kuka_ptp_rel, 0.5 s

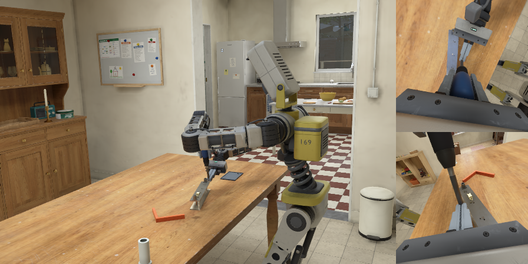R joints 51 38 -74 80 -49 51 -88, 450 -26 868, -8 91 -41, 100 8 0, 1. L joints 84 25 -77 96 -91 87 -9, 446 17 1001, 3 -24 -97, -98 -17 2, 36. Torso joints 424. Base. Camera -454 1612 1481, 50 -85 -19, -87 -50 -4

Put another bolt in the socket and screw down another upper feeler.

R: GRIP(10.3)
L: GRIP(26.5)
